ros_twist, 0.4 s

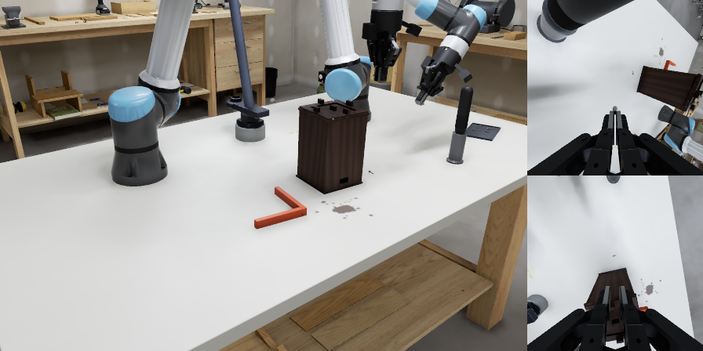R 443 90 284, 0 0 -100, 94 -34 0, 13. L 414 329 174, -5 -64 -77, 9 -77 63, 2. Camera 1212 -871 544, -72 55 -42, 61 79 0

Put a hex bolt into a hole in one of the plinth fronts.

right_twist: {linear: {x: 0.000, y: 0.000, z: 0.000}, angular: {x: -0.01, y: 0.00, z: 0.01}}
right_gripper: {position: 0.013}
left_twist: {linear: {x: 0.038, y: -0.187, z: 0.070}, angular: {x: -0.61, y: -1.17, z: -1.50}}
left_gripper: {position: 0.000}
